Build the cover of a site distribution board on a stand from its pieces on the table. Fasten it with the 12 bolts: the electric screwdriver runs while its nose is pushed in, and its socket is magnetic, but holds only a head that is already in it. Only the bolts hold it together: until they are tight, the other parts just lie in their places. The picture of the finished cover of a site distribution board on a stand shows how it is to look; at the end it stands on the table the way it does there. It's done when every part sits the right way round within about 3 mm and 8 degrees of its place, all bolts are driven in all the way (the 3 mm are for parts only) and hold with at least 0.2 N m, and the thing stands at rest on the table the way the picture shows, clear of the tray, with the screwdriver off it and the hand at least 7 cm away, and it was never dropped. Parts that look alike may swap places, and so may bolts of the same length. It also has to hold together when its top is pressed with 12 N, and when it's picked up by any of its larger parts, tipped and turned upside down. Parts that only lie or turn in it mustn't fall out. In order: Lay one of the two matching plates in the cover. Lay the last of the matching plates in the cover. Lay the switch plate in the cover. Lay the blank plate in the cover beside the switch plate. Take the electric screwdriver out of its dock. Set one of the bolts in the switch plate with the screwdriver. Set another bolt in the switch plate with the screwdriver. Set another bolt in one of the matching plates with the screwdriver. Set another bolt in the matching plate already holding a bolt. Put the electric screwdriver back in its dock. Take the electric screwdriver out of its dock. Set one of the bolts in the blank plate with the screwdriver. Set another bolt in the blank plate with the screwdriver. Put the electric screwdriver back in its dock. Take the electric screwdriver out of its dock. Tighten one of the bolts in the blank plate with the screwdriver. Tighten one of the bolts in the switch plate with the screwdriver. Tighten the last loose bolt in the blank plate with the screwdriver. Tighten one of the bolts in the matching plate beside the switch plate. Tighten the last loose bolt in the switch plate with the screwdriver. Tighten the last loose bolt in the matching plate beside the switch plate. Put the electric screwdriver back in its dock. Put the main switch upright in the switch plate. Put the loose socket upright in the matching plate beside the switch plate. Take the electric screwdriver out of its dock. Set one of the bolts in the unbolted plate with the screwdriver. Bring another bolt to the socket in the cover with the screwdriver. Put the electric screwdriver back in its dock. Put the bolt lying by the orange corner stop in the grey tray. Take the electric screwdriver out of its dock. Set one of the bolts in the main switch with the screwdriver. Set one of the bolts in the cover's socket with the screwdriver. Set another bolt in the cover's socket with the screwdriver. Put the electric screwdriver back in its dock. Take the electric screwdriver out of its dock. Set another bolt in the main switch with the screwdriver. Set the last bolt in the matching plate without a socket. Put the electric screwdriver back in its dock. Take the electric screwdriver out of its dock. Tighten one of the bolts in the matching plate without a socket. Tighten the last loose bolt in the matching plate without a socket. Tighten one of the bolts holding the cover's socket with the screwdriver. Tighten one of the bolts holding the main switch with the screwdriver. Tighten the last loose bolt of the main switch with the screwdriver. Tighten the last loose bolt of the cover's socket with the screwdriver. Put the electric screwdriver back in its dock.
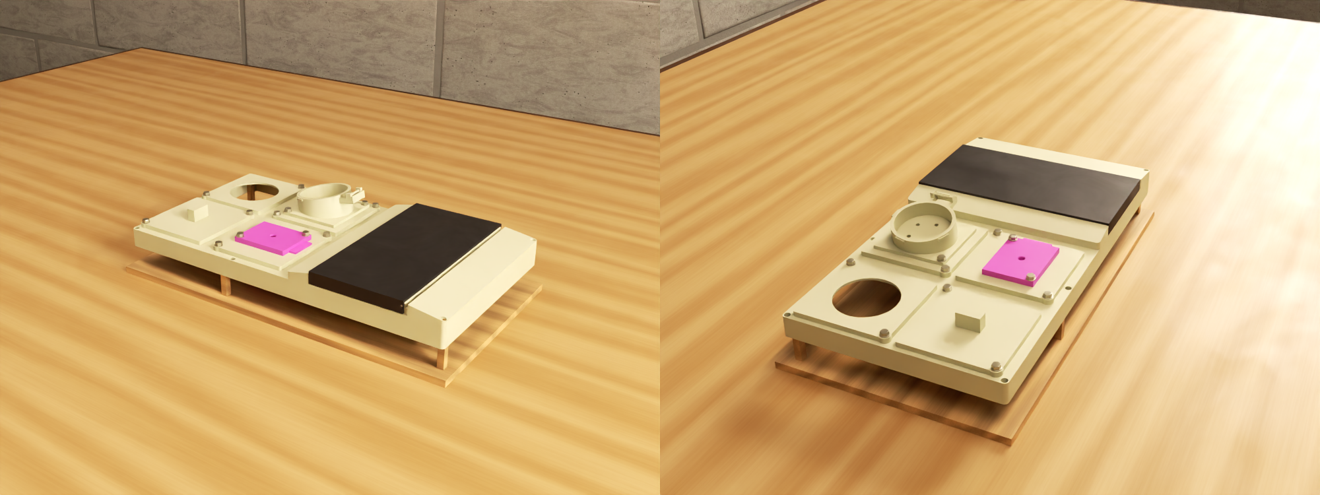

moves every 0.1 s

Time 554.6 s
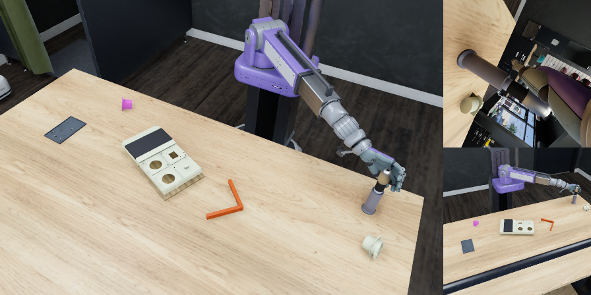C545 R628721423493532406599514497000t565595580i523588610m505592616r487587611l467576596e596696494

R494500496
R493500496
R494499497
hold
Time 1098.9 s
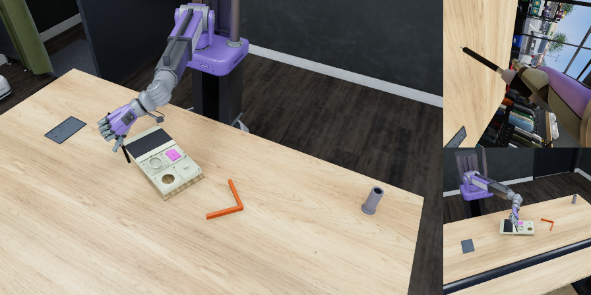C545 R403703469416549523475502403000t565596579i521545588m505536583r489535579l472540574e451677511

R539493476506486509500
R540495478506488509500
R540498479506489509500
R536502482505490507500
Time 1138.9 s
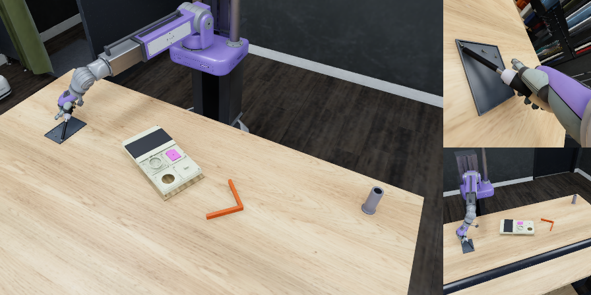C545 R339748548503598520400503498000t565595579i521545588m505536583r489534578l472540574e383696561

R501500498
R501500498
R500500498
R502501498500501500500
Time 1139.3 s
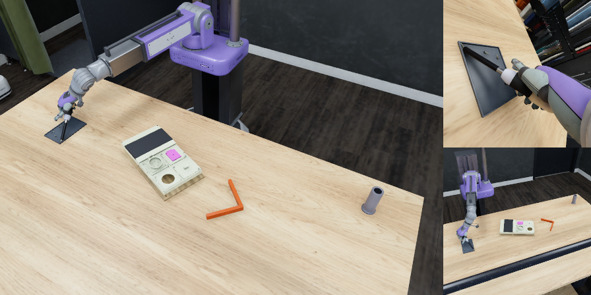C545 R339749546502598519400503499000t565596579i521545587m505536582r489534579l472540574e382697560

R506504499498505500500
R509507499497508500500
R511509498495509501500
R510511497495508501500
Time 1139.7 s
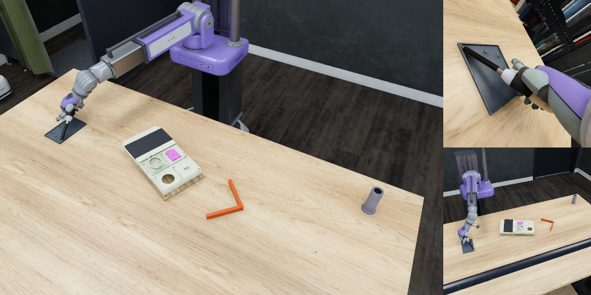C545 R342751546503599512400502509000t565596579i521545587m505536582r489534579l472540574e385699560

R508512497495506501500
R505510497496504501500i500498496
R502508497497502501500
R501507498498501500500
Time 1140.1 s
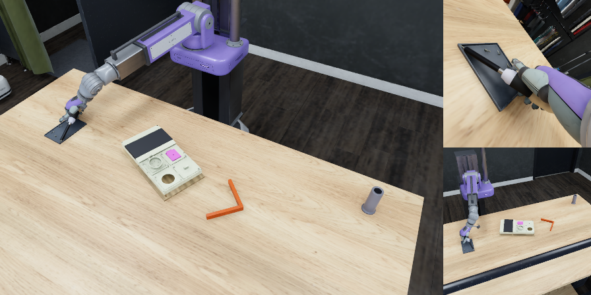C545 R345755545501600503401501516000t565596579i521545587m505536582r489534578l472540574e388702562

R500506498
R500505498500500500500
R499504498500499500500
R500504499i500498496
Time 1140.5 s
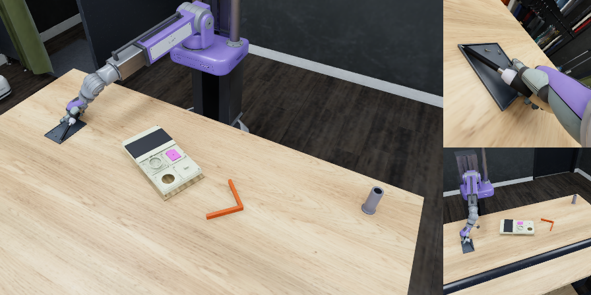C545 R345756544500600498401500516000t565596579i521544587m505536582r489534579l472540574e389704564

R500502499
Rr500499495
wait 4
R499500498
R499497500504500499500
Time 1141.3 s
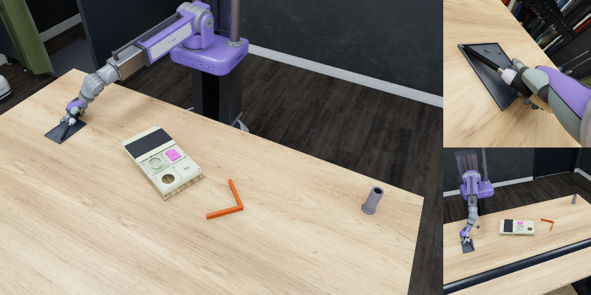C545 R345757544500600498401500516000t565596579i521544587m505536582r489534578l472540574e389704564

R500493501505500499500m500499495
R500491502506499498500
R499490503506499498500
R498489505506499498500
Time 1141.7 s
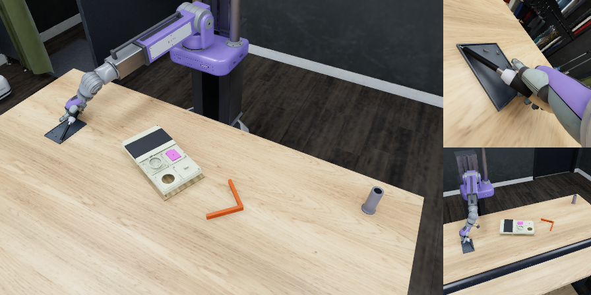C545 R344754545502600504401501515000t565596579i521544587m505536582r489534578l472540574e388701562

R497488506506498499500
R495483507508496499500
R494478507510494498500
R495479506508495498500
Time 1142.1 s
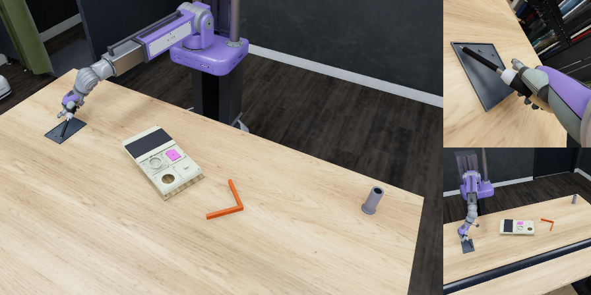C545 R343747548504599516401502510000t565596579i521544587m505536582r489534578l472540574e385696561

R497484504506497499500
R499491503
hold
R500498501
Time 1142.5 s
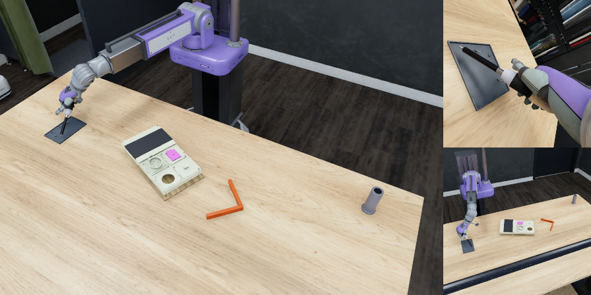C545 R342743550504598521400503507000t565595579i521544587m505536582r489534578l472540574e384692560

hold
hold
hold
hold
hold
